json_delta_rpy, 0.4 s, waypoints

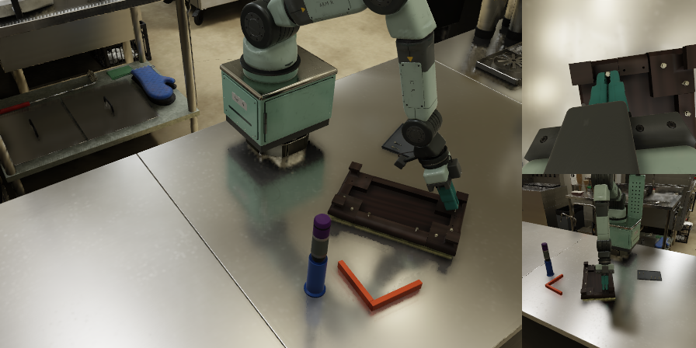R 521 151 56, 44 24 -86, 53 -84 4, 6. Camera 972 -709 882, -63 42 -65, 56 83 0

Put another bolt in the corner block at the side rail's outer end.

{"arm": {"position": {"x": 0.3, "y": -0.1, "z": 0.6}, "rotation": {"roll": -0.5, "pitch": 0.3, "yaw": 2.1}, "grip": 0.00}}
